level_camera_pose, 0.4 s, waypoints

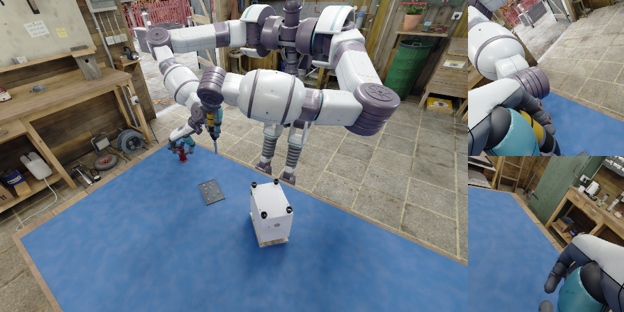R -285 654 824, -7 100 -1, -99 -6 8, 5, tips 24 38 134, 27 73 136, 8 54 92. L -102 463 727, 0 100 0, 42 0 -91, 27, tips 22 -33 153, 34 -79 155, 9 -81 155. Base. Camera 843, -3 64 77, 100 5 0
R429664456493600499401494508005t500500500i500500500m500500500 L474616432500600500542500409027t500500500i500500500m500500500 B500500500

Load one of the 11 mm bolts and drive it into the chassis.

R445678446495600499401495512001t500505497i501493497m501500496 L484608419500600500549500413012t502472491i498514496m499516494
